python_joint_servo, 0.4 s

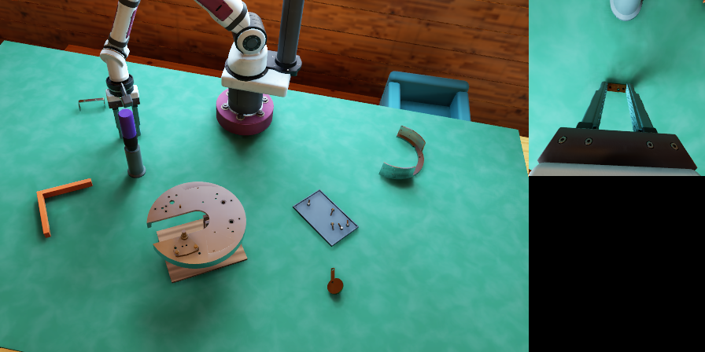R joints 68 39 120 18 28 54, 163 -296 14, 15 8 -99, 46 -89 0, 35. Camera 1067 175 1042, -63 -6 -77, -18 98 7
arm.servo_j([1.189, 0.677, 2.103, 0.312, 0.480, 0.944])
arm.gripper.move(0.035)

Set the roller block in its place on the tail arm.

arm.servo_j([1.188, 0.598, 2.112, 0.234, 0.554, 0.989])
arm.gripper.move(0.000)
